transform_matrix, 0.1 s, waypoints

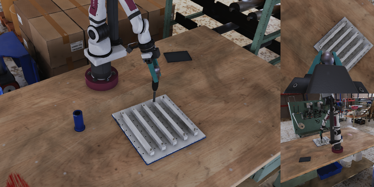R 306 115 178, 28 21 -94, 59 -81 0, 34. Camera 1101 -553 968, -61 45 -65, 57 82 3
matrix: 0.757 0.592 0.275 0.306 0.555 -0.806 0.208 0.115 0.345 -0.005 -0.939 0.178; gripper: 0.034

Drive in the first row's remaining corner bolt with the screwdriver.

matrix: 0.757 0.593 0.275 0.306 0.556 -0.805 0.207 0.115 0.344 -0.004 -0.939 0.180; gripper: 0.000
